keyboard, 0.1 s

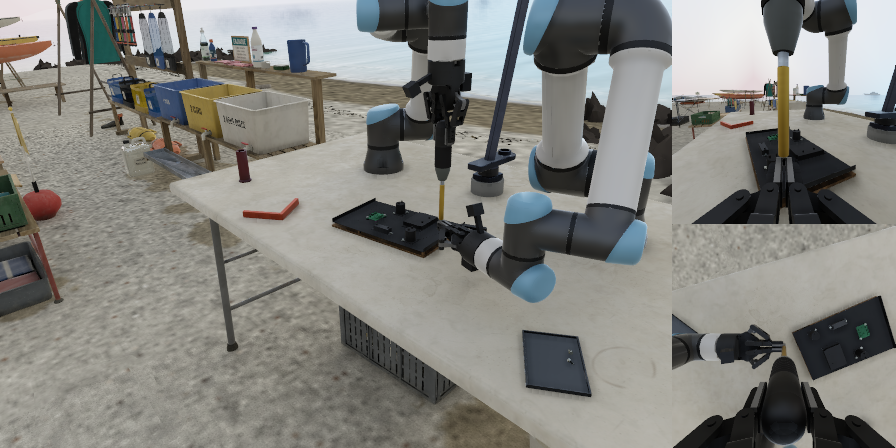R 217 273 1051, 0 100 0, -39 0 92, 36. L 225 494 1032, -39 0 92, 92 0 39, 3. Camera 590, -2 41 91, 100 6 0

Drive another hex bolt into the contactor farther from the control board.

R> r1 x15
